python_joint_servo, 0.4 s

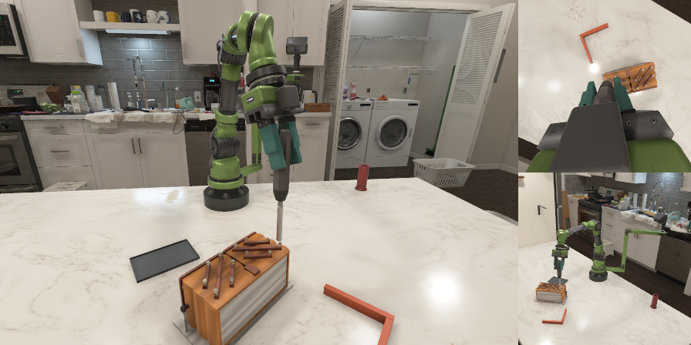R joints 14 14 -25 85 -4 77 -57, 408 -242 295, 35 -5 -94, -14 -99 0, 33. Camera 634 -599 417, -59 74 -33, 78 62 0
arm.servo_j([0.251, 0.236, -0.436, 1.485, -0.077, 1.347, -0.990])
arm.gripper.move(0.033)

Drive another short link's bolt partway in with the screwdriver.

arm.servo_j([0.250, 0.236, -0.435, 1.495, -0.073, 1.336, -0.988])
arm.gripper.move(0.023)
